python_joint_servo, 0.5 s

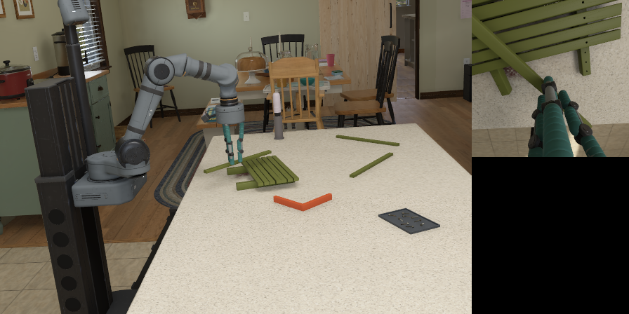R joints 36 -59 18 92 -23 82 -45, 513 46 88, 0 0 -100, 71 -71 0, 27. Torso joints 554. Base. Camera 726 -1858 631, -10 96 -27, 99 8 -8
arm.servo_j([0.628, -1.030, 0.319, 1.612, -0.409, 1.434, -0.793])
arm.gripper.move(0.027)
torso.move(0.554)
base.move(0.000, 0.000, 0.000)

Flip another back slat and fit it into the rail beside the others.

arm.servo_j([0.606, -0.972, 0.381, 1.508, -0.429, 1.482, -1.395])
arm.gripper.move(0.000)
